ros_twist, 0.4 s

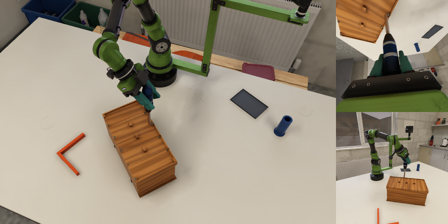R 382 133 311, 0 61 -79, -100 0 1, 38. Camera 871 370 1014, -54 -20 -82, -36 93 1

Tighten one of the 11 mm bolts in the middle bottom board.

twist: {linear: {x: -0.015, y: 0.009, z: -0.019}, angular: {x: 0.00, y: 0.00, z: 0.00}}
gripper: {position: 0.028}
